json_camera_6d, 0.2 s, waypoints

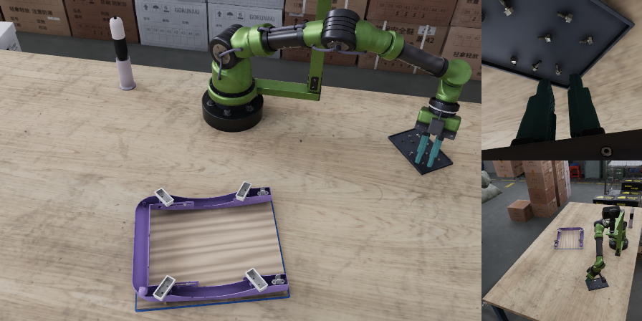R 457 -3 1311, -18 90 39, 90 32 -31, 18. Camera 961, 0 -70 -71
{"arm": {"position": [0.457, -0.003, 1.311], "rotation": [0.407, -0.294, 0.865, 0.895, 0.316, -0.314], "gripper": 0.018}}

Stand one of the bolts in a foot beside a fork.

{"arm": {"position": [0.457, 0.000, 1.316], "rotation": [0.403, -0.261, 0.877, 0.895, 0.311, -0.319], "gripper": 0.015}}
